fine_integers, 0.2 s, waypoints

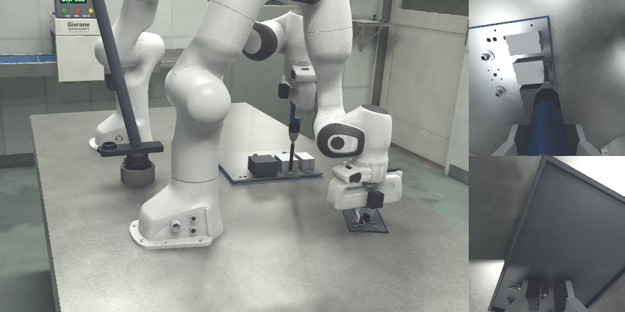R 478 -457 16, 0 0 -100, 100 0 0, 13. L 440 -137 214, 2 5 -100, -20 -98 -5, 30. Camera -304 -1487 591, 36 88 -32, 93 -37 3
47843,-45690,1592,22227,22152,2,1288,43963,-13662,21411,-30752,3050,-310,3029

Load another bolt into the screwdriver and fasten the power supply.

47852,-45682,1595,22229,22149,0,1288,43958,-13797,21468,-30642,3020,-326,0
